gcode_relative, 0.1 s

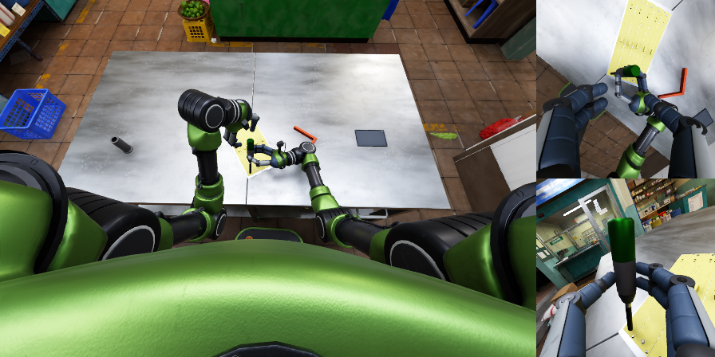R 464 95 879, 15 99 -2, 92 -15 -36, 23, tips 0 -20 145, 12 20 146, -12 20 146. L 446 104 1043, 16 -3 -99, 70 -70 14, 50, tips 0 34 145, 12 -33 146, -12 -32 146. Base. Camera 89 4 1577, 36 2 -93, 6 -100 0

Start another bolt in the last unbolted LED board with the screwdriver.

T1 G91 G1 X2.1 Y0.4 Z2.2 A0.0 B0.0 C0.0 S8.4
T2 G91 G1 X0.0 Y0.0 Z0.0 A0.0 B0.0 C0.0 S49.7
